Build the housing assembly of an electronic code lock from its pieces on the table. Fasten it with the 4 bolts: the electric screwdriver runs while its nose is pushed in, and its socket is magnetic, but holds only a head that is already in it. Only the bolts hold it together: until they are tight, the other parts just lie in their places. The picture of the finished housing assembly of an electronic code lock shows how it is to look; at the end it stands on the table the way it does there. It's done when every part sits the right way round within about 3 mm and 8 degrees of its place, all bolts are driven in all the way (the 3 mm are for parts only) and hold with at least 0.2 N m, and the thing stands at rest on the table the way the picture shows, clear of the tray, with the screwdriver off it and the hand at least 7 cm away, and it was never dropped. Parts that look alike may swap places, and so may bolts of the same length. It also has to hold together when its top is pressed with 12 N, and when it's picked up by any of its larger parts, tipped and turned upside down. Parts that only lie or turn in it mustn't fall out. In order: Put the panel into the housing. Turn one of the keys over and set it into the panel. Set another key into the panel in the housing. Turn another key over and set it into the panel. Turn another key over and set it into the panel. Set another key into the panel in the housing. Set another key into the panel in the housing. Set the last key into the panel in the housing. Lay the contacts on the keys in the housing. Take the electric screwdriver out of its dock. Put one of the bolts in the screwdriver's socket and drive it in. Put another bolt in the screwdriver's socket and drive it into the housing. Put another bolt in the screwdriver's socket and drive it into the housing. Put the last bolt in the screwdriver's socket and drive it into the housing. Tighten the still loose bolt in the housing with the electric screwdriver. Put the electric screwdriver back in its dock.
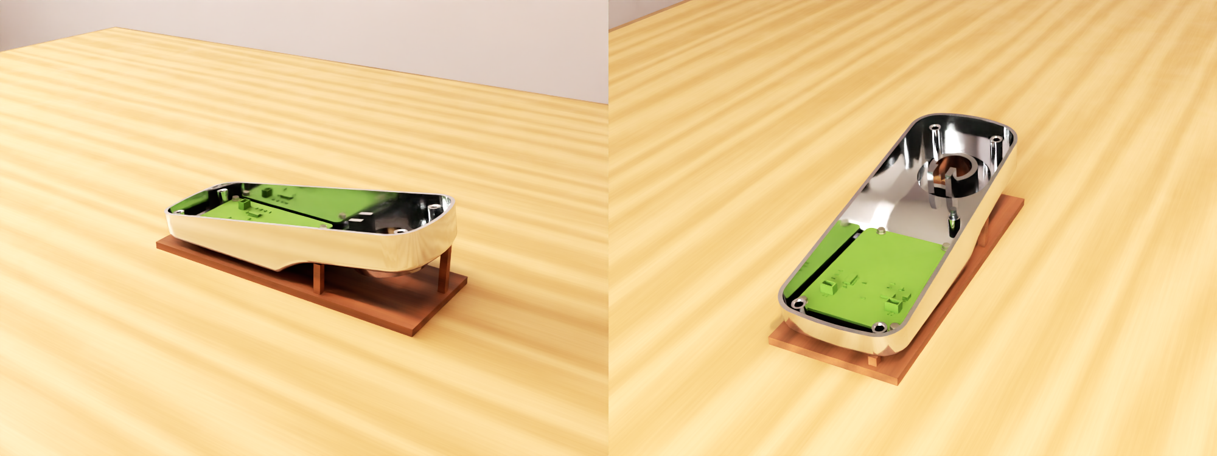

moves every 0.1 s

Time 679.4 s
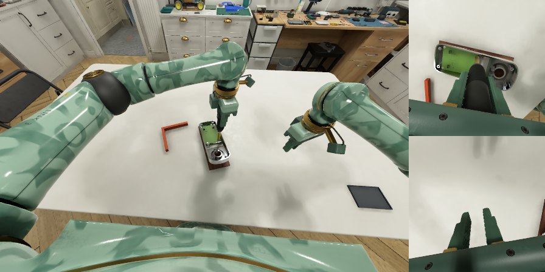C555 R576606312501600502407501465022e624566262 L515598335502600500521500402031e446547311

L500498500
L500498500
hold
L500499500
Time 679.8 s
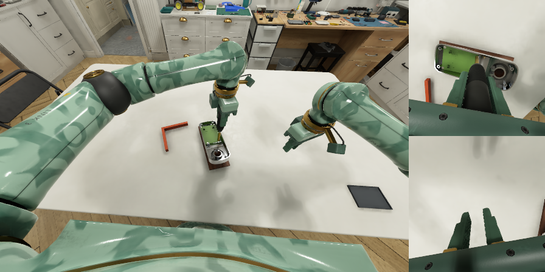C555 R576606312501600502407501465022e624566262 L515598336502600500521499402031e446547311

hold
L500499499
L500499499
hold
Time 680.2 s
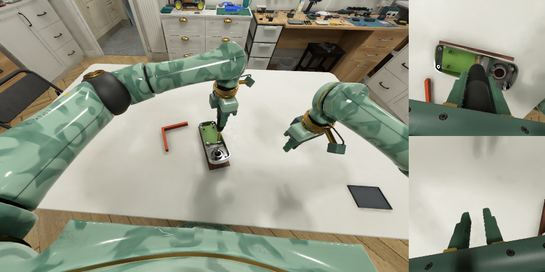C555 R576606312501600502407501465022e624566262 L515598336502600500521499402031e446547311

hold
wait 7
L500499500
hold
L500500499
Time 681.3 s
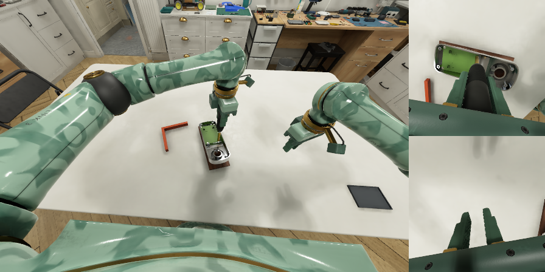C555 R576606312501600502407501465022e624566262 L515598336502600500521499402031e446547311

L500500499
L500500499
L500500500
hold
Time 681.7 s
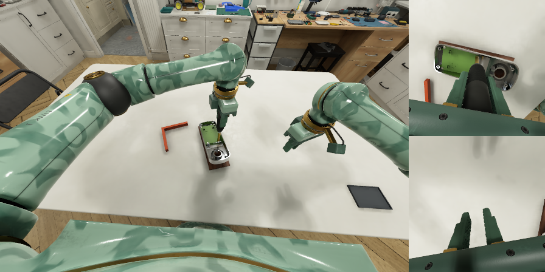C555 R576606312501600502407501465022e624566262 L515598336502600500521499402031e446548311

hold
L500500499
hold
L500499500
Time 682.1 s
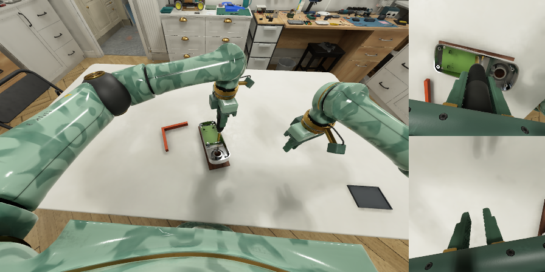C555 R576606312501600502407501465022e624566262 L515598336502600500521499402031e446548311

L500499500
hold
hold
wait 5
L500502500
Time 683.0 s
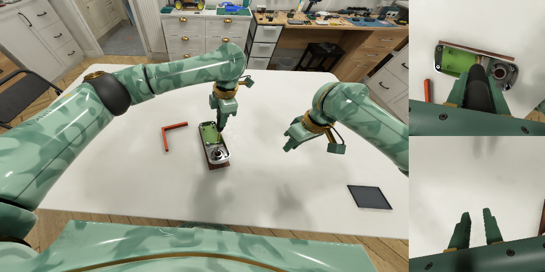C555 R576606312501600502407501465022e624566262 L515598336502600500521499402031e446548311

L500504500
L500505500
hold
hold
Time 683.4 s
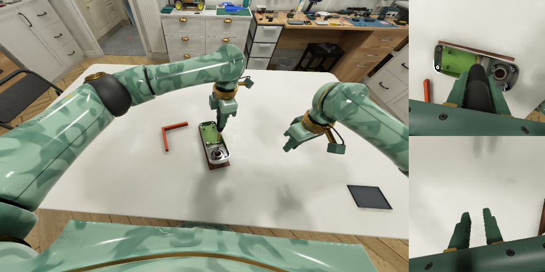C555 R576606312501600502407501465022e624566262 L515599336502600499521499402031e446548312

L500503499
hold
hold
L500503500
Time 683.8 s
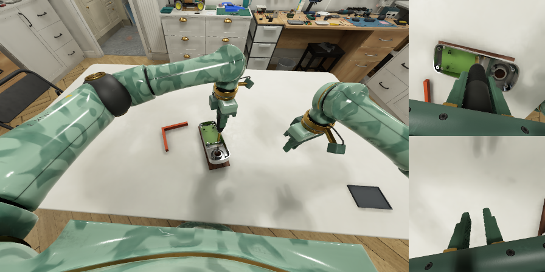C555 R576606312501600502407501465022e624566262 L515599336502600500521499402031e446548311

hold
hold
hold
hold
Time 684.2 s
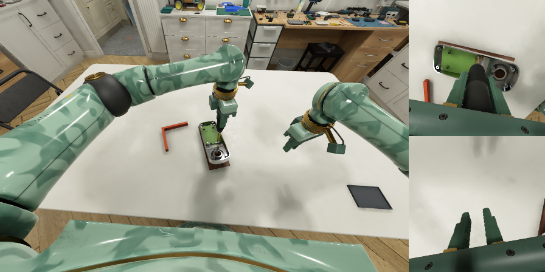C555 R576606312501600502407501465022e624566262 L515599336502600500521499402031e446548311

L500504499
hold
hold
hold
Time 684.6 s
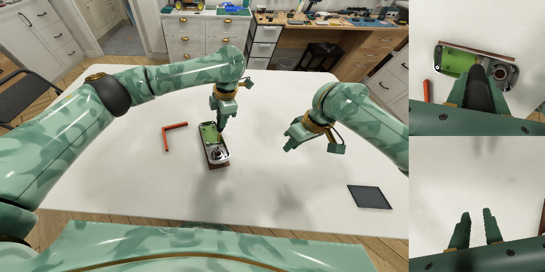C555 R576606312501600502407501465022e624566262 L515600336502600500521499402031e446548311

hold
L500503500
hold
hold
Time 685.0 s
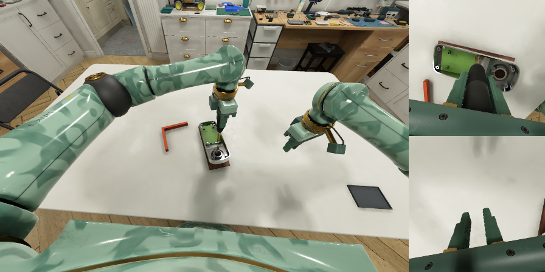C555 R576606312501600502407501465022e624566262 L515600336502600500521499402031e446549311

L500504500
hold
hold
hold
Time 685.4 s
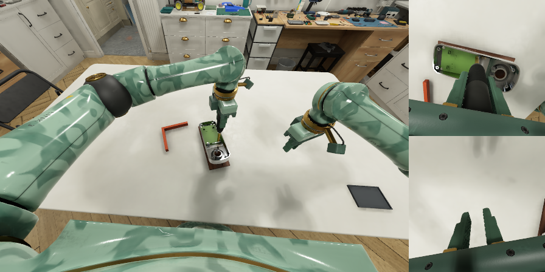C555 R576606312501600502407501465022e624566262 L515600336502600499521499402031e446549311

hold
hold
hold
hold
